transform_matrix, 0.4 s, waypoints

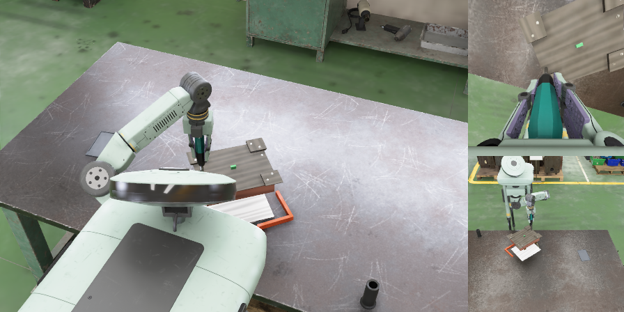R 601 175 319, 0 0 -100, 31 -95 0, 27. Base. Camera -468 -399 1448, 67 29 -69, 39 -92 -1
matrix: 0.952 0.307 -0.001 0.601 0.307 -0.952 0.000 0.175 -0.001 0.000 -1.000 0.319; gripper: 0.027
base: 0.000 0.000 0.000

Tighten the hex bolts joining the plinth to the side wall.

matrix: 0.952 0.307 -0.005 0.601 0.307 -0.952 0.000 0.175 -0.005 -0.001 -1.000 0.319; gripper: 0.000
